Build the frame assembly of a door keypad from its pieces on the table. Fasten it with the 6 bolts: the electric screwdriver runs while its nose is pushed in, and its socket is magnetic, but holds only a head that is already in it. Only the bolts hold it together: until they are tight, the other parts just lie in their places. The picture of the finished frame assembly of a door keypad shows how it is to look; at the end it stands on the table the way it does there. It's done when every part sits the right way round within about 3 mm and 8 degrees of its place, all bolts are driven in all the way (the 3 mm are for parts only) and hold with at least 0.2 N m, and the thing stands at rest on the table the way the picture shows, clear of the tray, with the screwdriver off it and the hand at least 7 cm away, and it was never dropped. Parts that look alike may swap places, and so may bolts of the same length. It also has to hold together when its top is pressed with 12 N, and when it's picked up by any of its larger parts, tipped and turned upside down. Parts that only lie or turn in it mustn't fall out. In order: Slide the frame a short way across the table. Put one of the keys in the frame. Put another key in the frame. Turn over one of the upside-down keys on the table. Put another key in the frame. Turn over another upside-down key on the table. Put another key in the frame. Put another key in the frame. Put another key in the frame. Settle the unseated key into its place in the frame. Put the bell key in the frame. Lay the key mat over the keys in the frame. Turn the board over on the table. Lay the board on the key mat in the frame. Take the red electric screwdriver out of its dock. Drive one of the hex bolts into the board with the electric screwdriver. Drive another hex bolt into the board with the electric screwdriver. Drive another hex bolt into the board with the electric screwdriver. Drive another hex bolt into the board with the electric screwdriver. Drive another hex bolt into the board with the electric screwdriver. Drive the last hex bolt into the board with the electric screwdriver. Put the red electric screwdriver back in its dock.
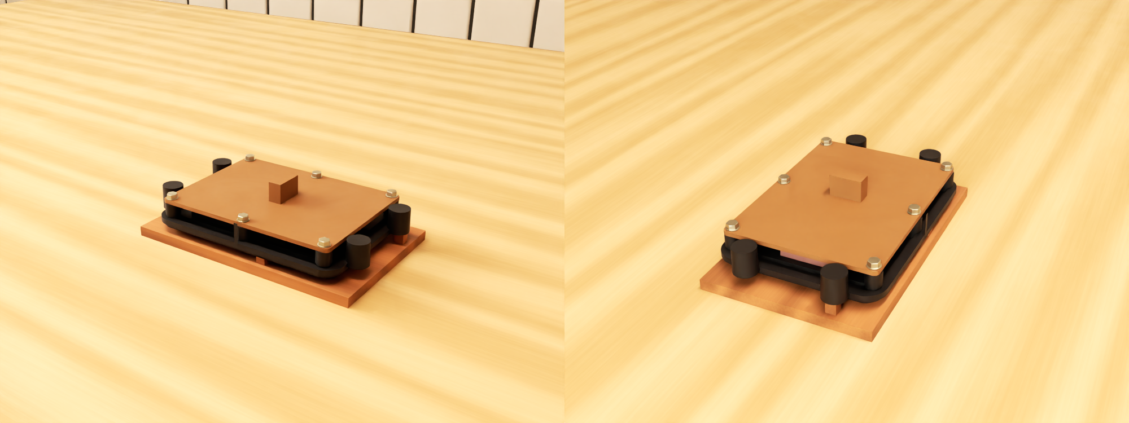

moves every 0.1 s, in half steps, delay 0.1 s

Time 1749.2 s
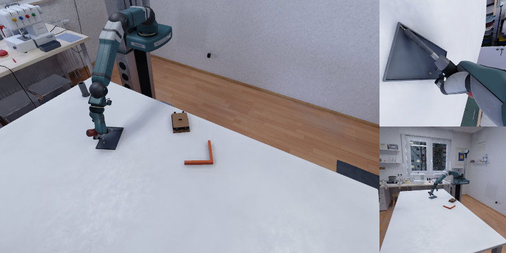C545 R388685415440578483557526422000t535565602i520540565m505540563e418586516

R493500515494510494500
R493500515494510494500
R493500515494510494500
R494500515494510494500
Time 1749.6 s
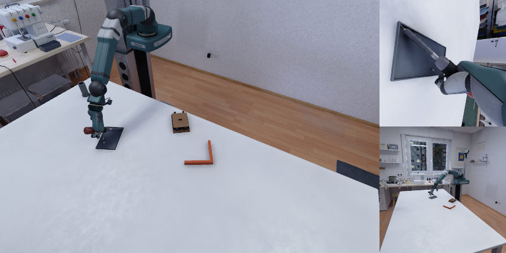C545 R386685418442580485550520416000t535565602i520540565m505540564e417583517

R494500515494510494500
R494500515492510494500
R494500515492510494500m500505496
R495500517491510493500
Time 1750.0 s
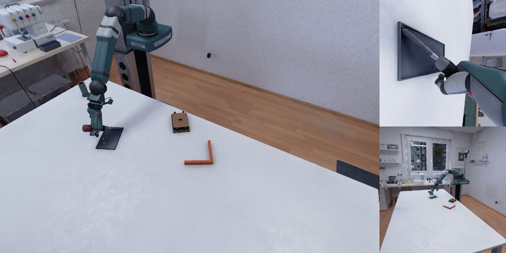C545 R384686421445582485544513411000t535565602i520540565m505540564e415580518

R495500517491510493500
R495500517489510493500i502509494
R493500517489510493500
R494500519490510495500
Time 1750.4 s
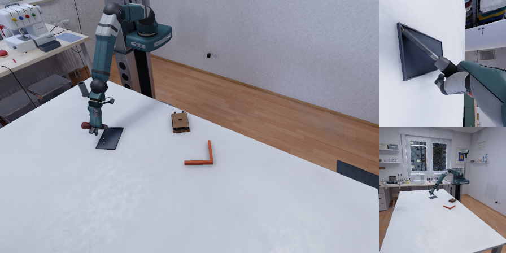C545 R382686424448584483536504407000t535565602i520540565m505540564e414578519

R494502519488508496500
R496502518488508496500m500505496
R497502516490508495500
hold
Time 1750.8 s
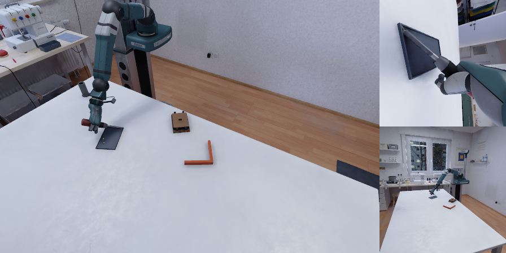C545 R381686428450584480530495405000t535565602i521540565m505540564e413575520

R499500504
R501498504498500501500
R501496504m501505496
R501494502
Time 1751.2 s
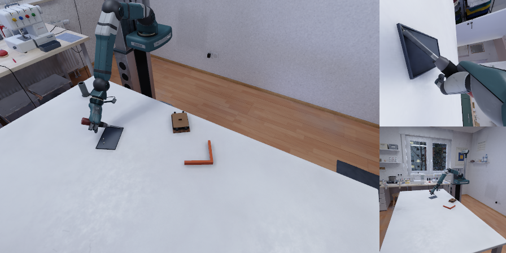C545 R381686428450584479528493404000t535565602i521540565m505540564e413575521

hold
R502494499i501509493
hold
R500494500
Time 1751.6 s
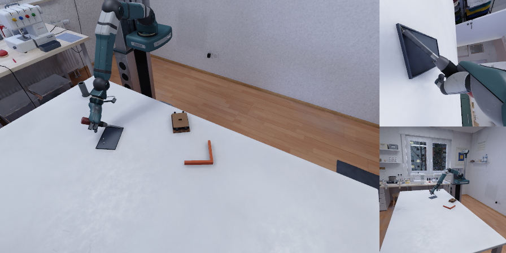C545 R381685428450584478529493404000t535565602i521540564m506540563e413574521

hold
R497494499i501509494
R496494499m500505496
R496492499
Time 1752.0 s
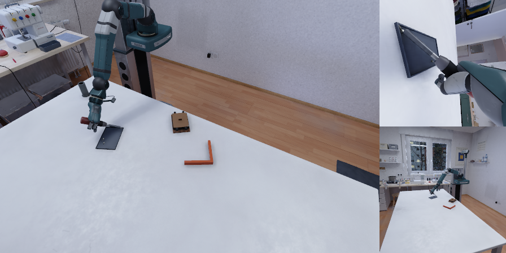C545 R380684428449584479528493404000t535565602i520540564m506540563e413574521

R497488499500500500500
R501480496499498503500
R506474494494494506500
R512472492489490512500
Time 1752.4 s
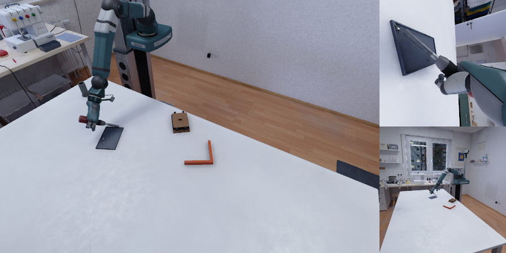C545 R379682427448582477530492405000t535565602i520540564m506540563e413573522

R518472492487486517500
R525470491486484522500
R527466493485484524500
R530466496485484524500m499506497
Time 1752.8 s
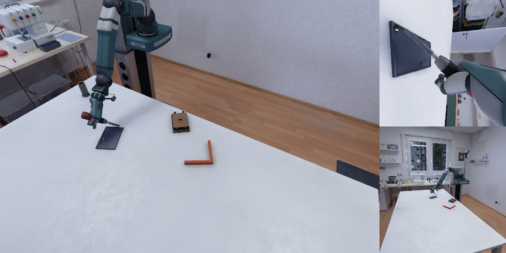C545 R383675425440571464541489409000t535565602i520540564m506540563e415569522

R531470498485484524500
R529470498483486525500
R532470500483486525500
R535472503483486525500
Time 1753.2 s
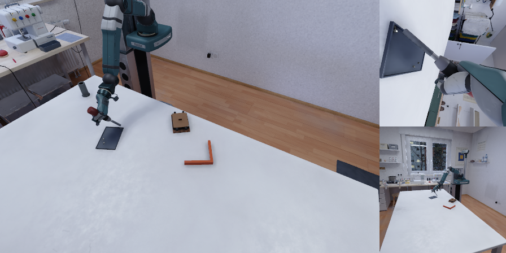C545 R389667424433553449553487416000t535565602i520540564m505540564e418567523

R534474507483488525500m501505496
R535474509484488527500
R536474511484488527500
R536476513481490526500
